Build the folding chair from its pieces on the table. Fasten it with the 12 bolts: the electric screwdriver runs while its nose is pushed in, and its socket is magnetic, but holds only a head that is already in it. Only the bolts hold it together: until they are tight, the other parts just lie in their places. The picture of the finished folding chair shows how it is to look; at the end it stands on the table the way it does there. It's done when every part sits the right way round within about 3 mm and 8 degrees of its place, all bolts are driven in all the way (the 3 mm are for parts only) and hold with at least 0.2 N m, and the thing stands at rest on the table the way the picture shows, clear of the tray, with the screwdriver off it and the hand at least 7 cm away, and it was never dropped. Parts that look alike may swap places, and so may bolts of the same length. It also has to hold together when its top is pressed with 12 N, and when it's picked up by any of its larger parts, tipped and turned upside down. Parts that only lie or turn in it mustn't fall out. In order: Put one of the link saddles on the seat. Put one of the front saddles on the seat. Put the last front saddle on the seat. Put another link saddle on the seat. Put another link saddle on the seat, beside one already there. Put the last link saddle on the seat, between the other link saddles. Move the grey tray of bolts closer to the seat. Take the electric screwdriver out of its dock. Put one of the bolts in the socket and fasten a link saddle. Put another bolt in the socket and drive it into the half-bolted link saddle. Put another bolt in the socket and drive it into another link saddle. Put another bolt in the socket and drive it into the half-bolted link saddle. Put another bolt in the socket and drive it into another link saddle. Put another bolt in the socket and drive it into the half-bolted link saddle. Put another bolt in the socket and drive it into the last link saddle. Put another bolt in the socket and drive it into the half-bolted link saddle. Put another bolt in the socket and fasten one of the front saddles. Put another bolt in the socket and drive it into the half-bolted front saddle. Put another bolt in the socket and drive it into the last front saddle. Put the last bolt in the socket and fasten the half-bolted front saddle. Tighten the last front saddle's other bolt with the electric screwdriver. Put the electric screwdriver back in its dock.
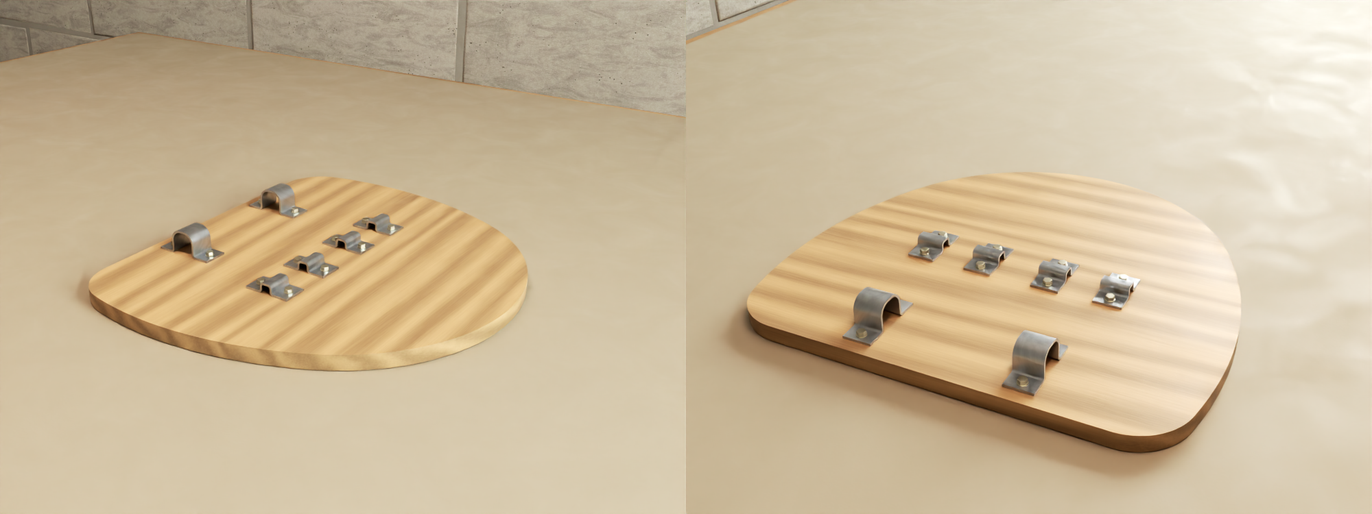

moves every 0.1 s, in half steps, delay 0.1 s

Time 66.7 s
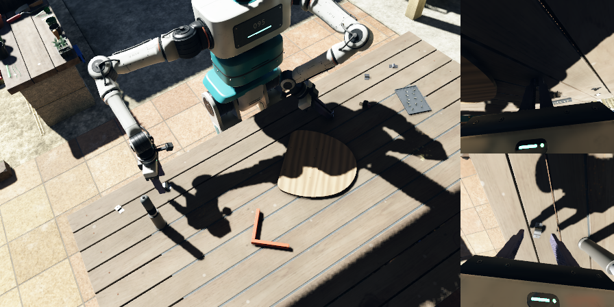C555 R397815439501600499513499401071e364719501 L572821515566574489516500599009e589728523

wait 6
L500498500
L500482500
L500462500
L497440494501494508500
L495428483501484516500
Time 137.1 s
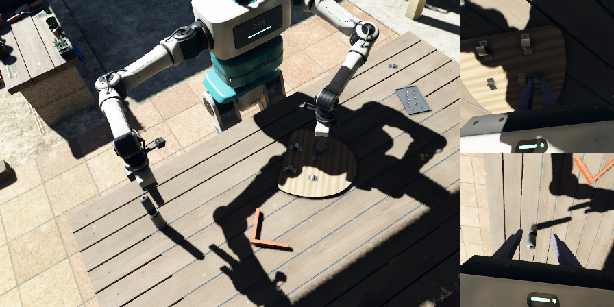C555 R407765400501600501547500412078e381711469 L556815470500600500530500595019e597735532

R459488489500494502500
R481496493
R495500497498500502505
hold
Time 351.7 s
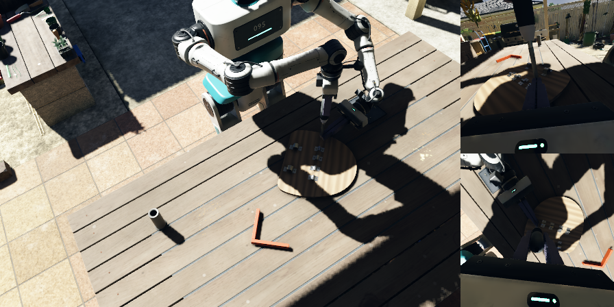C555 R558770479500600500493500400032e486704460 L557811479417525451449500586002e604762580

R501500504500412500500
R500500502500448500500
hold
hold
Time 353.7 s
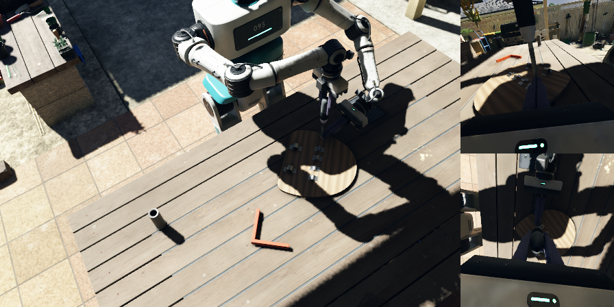C555 R558770479500600500550500414032e486705460 L557811479417525451449500586001e604762580

hold
R498498500500498500500
L507498505
L520490513
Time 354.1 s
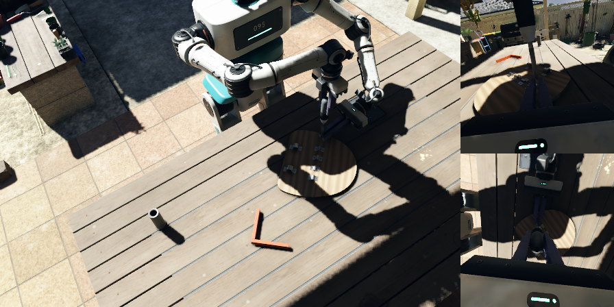C555 R558770479500600500551500414032e486705460 L557811479417525451449500586009e604762579

L536478522
L546460529
R497498492 L544452529e523464528
R488500478 L534462522
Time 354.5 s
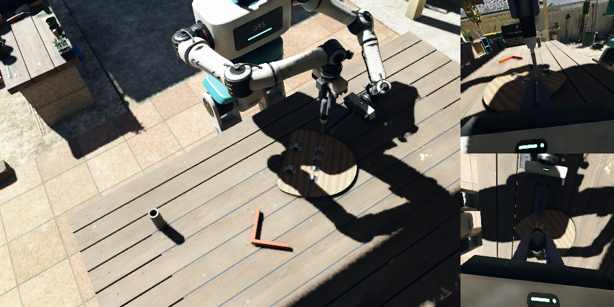C555 R558770479500600500551500414032e486705459 L565805484417525450449501586009e607758584

R478500455 L520478513
R472500436 L509490505500500502500
R471506428
R473520438
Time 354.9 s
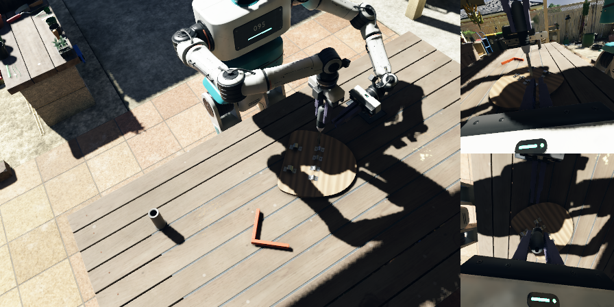C555 R553771468500600500551500414032e480706456 L569801486417525450449500586009e609754587

R480530457
R489532482
R495528497
R498518502
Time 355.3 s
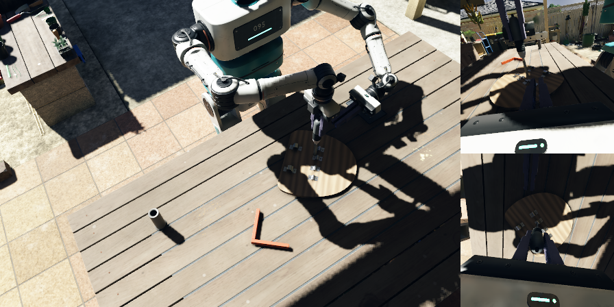C555 R549777461500600500551500414032e475709452 L569801486417525450449500586009e609754587

R498508502
hold
hold
hold
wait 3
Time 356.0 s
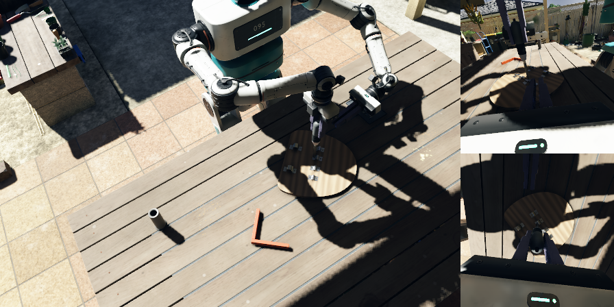C555 R549779461500600500551500414032e475710452 L569801486417525450449500586009e609754587

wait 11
L506502509505504493500
L516508524511512480500
R500500498 L531512539518522464500
R500502498 L545516557522532451500
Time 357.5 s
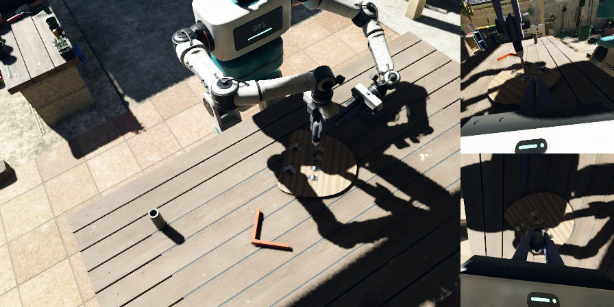C555 R549779461500600500551500414032e475710452 L572802490417536457454500589009e611751587

R500502498 L557518569522536441500
R502500500 L564520576521538435500
R503500504 L566518576517538434500
R503500506 L568516573513538433500
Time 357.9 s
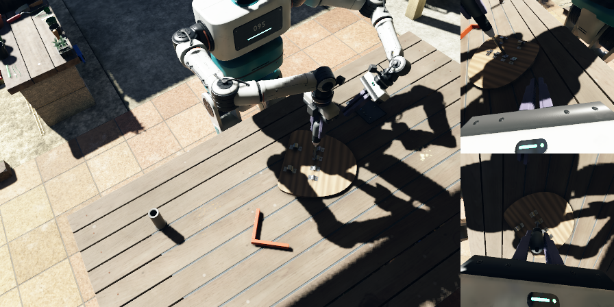C555 R549780461500600500551500414032e475710452 L584806505435575486480501598009e616739586

R501500506 L569512571508538432500
R497500505 L573510566502538431500
L572514561497536436500
R496498501 L566522553496532442500
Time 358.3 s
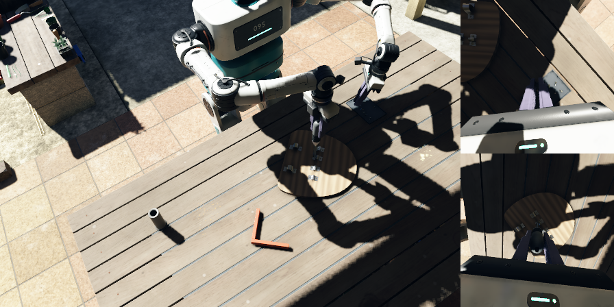C555 R549780462500600500551500414032e475710452 L600809520479598501508501600009e618731592

L547530536495522458500
R497498496 L519536515497510480500
R499498494 L503530504
R503500493
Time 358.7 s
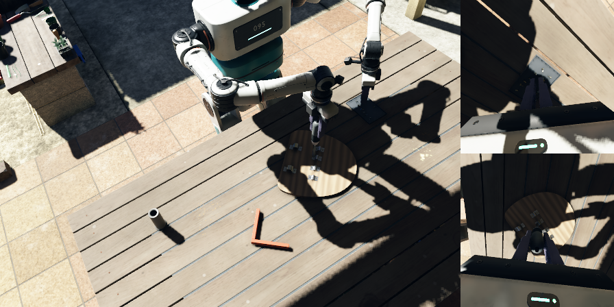C555 R549780462500600500551500414032e474711452 L608816526504600499522501598009e617729599

R506498497
R504498501
R505498503
R503498504
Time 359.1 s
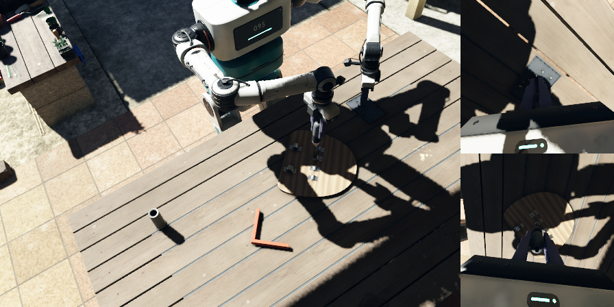C555 R550780461500600500551500414032e475711452 L608816526504600499521500598009e617730599

hold
R496498503
hold
R494496501
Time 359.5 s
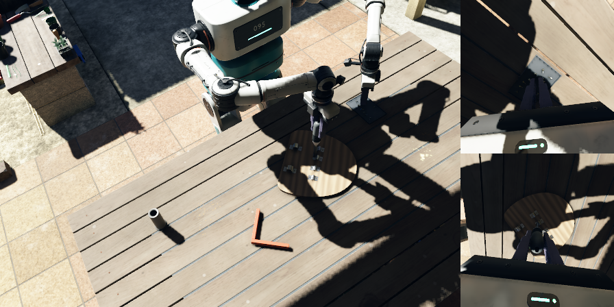C555 R549780462500600500551500414032e475711452 L608816526504600499521500598009e617730599

R496496499
R500498498
R502500498
R502500500
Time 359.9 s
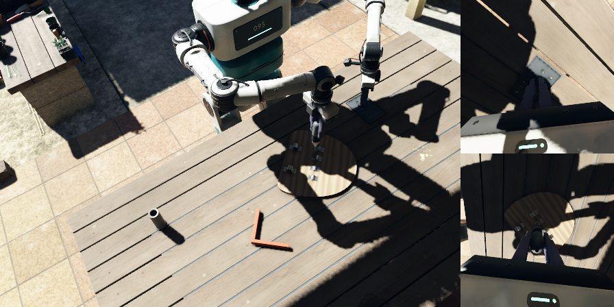C555 R549780461500600500551500414032e474710452 L608816526504600499521500598009e617730599

R502498500
R504498499
hold
R500498502
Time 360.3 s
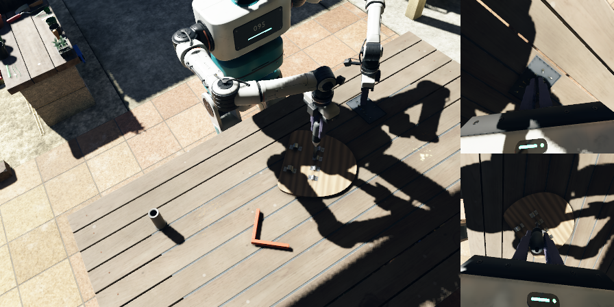C555 R550780461500600500551500414032e475711452 L608816526504600499521500598009e617730599

hold
R498498500 L500500500
hold
hold
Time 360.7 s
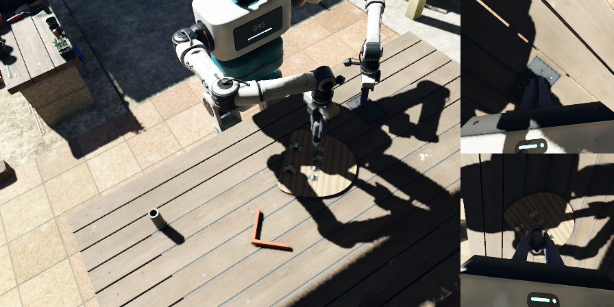C555 R549780461500600500551500414032e475711452 L608816526504600499521500598009e617730599

R500500502
hold
R502500500
hold
hold
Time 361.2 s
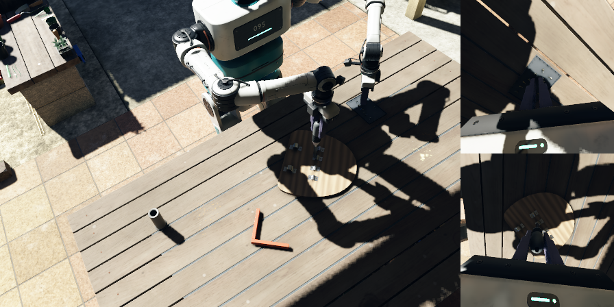C555 R550780462500600500551500414032e475711452 L608816526504600499521500598009e617730599

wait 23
L500504500500502500500
R502500502 L500516498500508500500
L500524498500512500500
R500502502 L498522498
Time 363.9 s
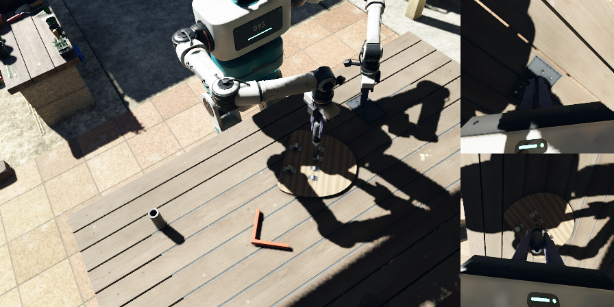C555 R550780462500600500551500414032e475711452 L608818526503600499524501597009e617730598

L498516500500504500500
R494500503 L498512500
R494500503 L500510500
R494500499
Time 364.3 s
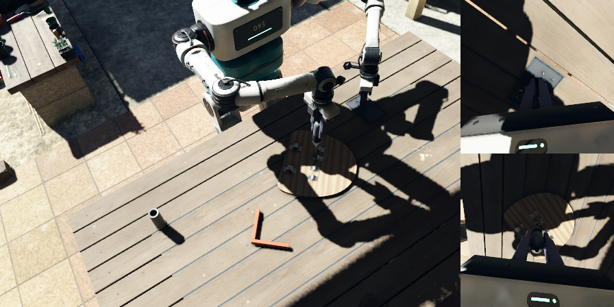C555 R550781462500600500551500414032e475711452 L608822526503600499528500596009e617732597

R497500496 L500502500500500500503
R501500496 L500502500500500500503
R504500497 L500502500500500500503
R504500499 L500502500500500500503
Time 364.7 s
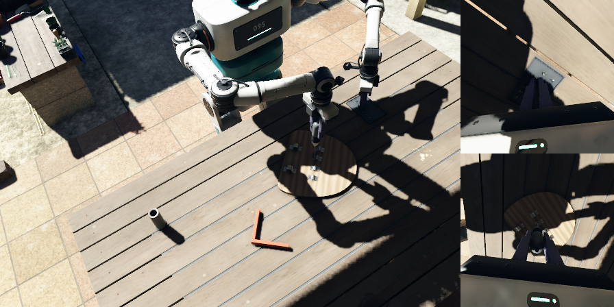C555 R549781462500600500551500414032e474711452 L608822525503600499528500596009e616732597

R504500499 L500502500500500500489
R504500501
hold
R500500502
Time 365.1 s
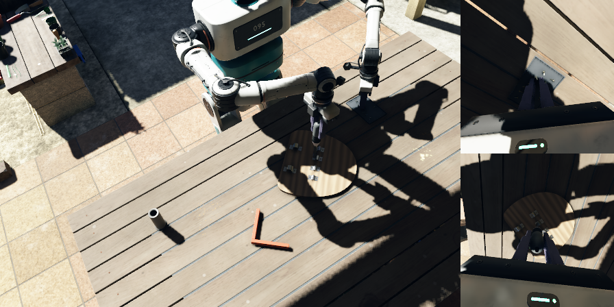C555 R550781462500600500551500414032e475711452 L608822525503600499528500596012e617732597

R498498502
R496498501
hold
R500500498
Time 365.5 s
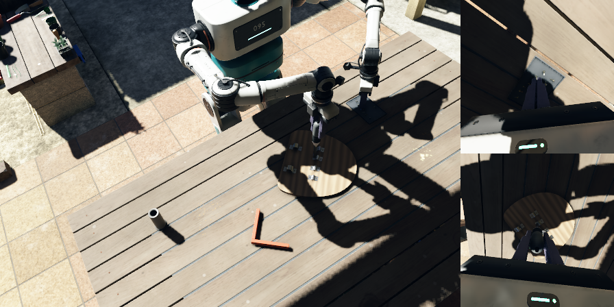C555 R549781462501600500551499414032e475711452 L608822525503600498528501596002e617732597

R502502500
R502502500500500502500
hold
hold
